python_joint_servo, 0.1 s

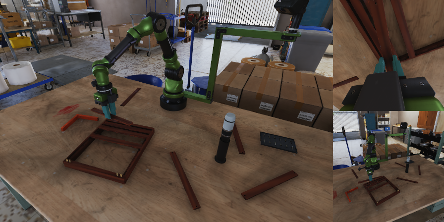R joints 3 25 -19 102 -6 65 -134, 398 -124 109, 0 3 -100, 100 -2 0, 24. Camera 871 459 586, -72 -42 -54, -51 86 1
arm.servo_j([0.044, 0.442, -0.340, 1.779, -0.104, 1.134, -2.338])
arm.gripper.move(0.024)

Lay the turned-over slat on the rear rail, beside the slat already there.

arm.servo_j([-0.006, 0.458, -0.280, 1.759, -0.116, 1.127, -2.359])
arm.gripper.move(0.021)
